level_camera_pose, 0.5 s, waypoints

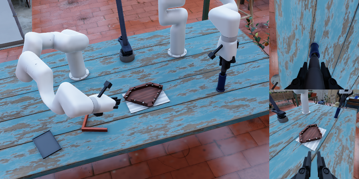R -165 943 976, 56 52 65, 76 0 -65, 14. L 404 927 1202, 1 100 0, -43 1 90, 33. Camera 1113, -5 67 74, 100 7 0
R459736494556552565576500435014 L601732550501600500457501590033

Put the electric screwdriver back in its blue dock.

R459736494555553564576500435015 L601733551501600500457501590000
